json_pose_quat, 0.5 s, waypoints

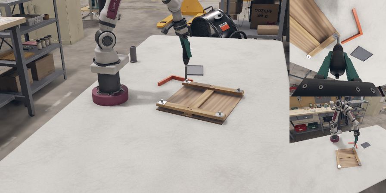R 320 231 931, 23 16 -96, -57 82 0, 36. Camera 624 -1317 1419, -30 86 -41, 95 31 -4
{"arm": {"position": [0.320, 0.231, 0.931], "rotation": [0.136, -0.294, 0.945, 0.042], "gripper": 0.036}}

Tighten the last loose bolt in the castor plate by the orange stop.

{"arm": {"position": [0.320, 0.230, 0.927], "rotation": [0.135, -0.294, 0.945, 0.042], "gripper": 0.026}}
